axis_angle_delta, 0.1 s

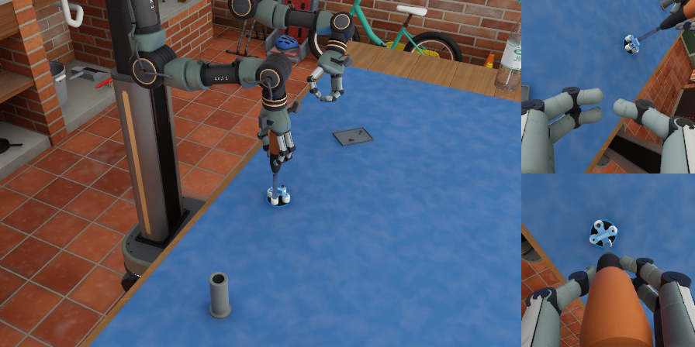R 435 -271 164, 4 0 -100, 87 -50 3, 21, tips 0 -19 145, 12 20 146, -12 18 146. L 475 43 170, -5 -69 -72, -68 -51 53, 11, tips 0 14 129, 12 -13 131, -12 -13 131. Base. Camera 752 -1279 924, -26 75 -61, 94 34 1

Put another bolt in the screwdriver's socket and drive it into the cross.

right position: 0.0 0.0 0.0; gripper: 0.6; thumb: 0.0 2.3 -1.1; index: 0.0 -2.1 -0.9; middle: 0.0 -1.7 -0.6
left position: 0.0 0.0 0.0; gripper: 1.1; index: 0.0 0.0 0.0; middle: 0.0 0.0 0.0
base: 0.0 0.0 0.0
